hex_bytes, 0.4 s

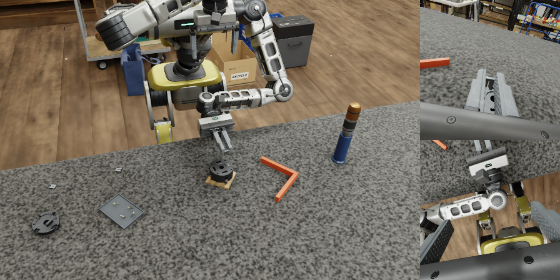R 16 491 1000, 0 100 0, -97 0 -25, 110. L 54 738 850, 30 16 -94, -95 0 -31, 13. Base. Camera 842, 0 64 77, 100 -1 0

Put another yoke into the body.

8008008008008008000006ED8B78188C679C76BFFF800800800
